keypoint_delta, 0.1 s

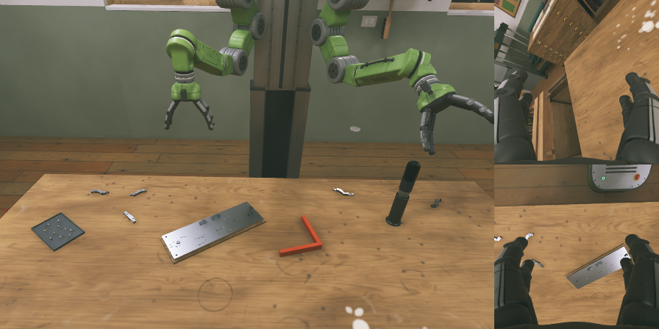R -190 459 953, 0 100 0, 100 0 -2, 126, tips 18 -74 147, 18 74 147, -18 74 147, -18 -74 147. L 535 352 690, 18 44 -88, -65 73 23, 126, tips 18 74 147, 18 -74 147, -18 -74 147, -18 74 147. Base. Camera 717, 1 55 84, 100 -1 0

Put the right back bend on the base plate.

R500500500 L514478496461503520503555507t500500500i500500500m500500500r500500500
